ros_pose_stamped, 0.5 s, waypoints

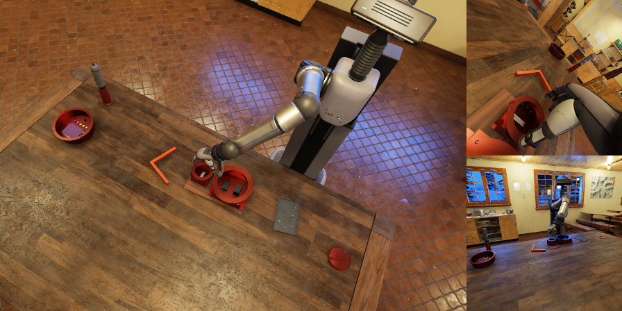R 514 -381 110, 7 -2 -100, 2 -100 2, 57, tips 12 -9 103, 12 86 105, 5 37 62, -9 34 55. Base. Camera 1026 -94 1168, -50 -16 -85, -46 88 10
pose: {position: {x: 0.5136, y: -0.3814, z: 0.1099}, orientation: {x: 0.999, y: 0.009, z: 0.034, w: 0.011}}
gripper: {position: 0.0574}
thumb: {thumb_x: 0.0124, thumb_y: -0.0086, thumb_z: 0.1035}
index: {index_x: 0.0124, index_y: 0.0862, index_z: 0.1047}
middle: {middle_x: 0.0049, middle_y: 0.0367, middle_z: 0.0621}
ring: {ring_x: -0.0086, ring_y: 0.0340, ring_z: 0.0553}
base: {forward: 0.0000, left: 0.0000, turn_left: 0.000}

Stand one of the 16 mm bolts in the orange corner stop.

pose: {position: {x: 0.5276, y: -0.3532, z: 0.1108}, orientation: {x: 0.991, y: 0.126, z: 0.034, w: 0.010}}
gripper: {position: 0.0210}
thumb: {thumb_x: 0.0137, thumb_y: 0.0181, thumb_z: 0.0909}
index: {index_x: 0.0135, index_y: 0.0624, index_z: 0.0916}
middle: {middle_x: 0.0049, middle_y: 0.0367, middle_z: 0.0622}
ring: {ring_x: -0.0086, ring_y: 0.0340, ring_z: 0.0549}
base: {forward: 0.0000, left: 0.0002, turn_left: 0.000}
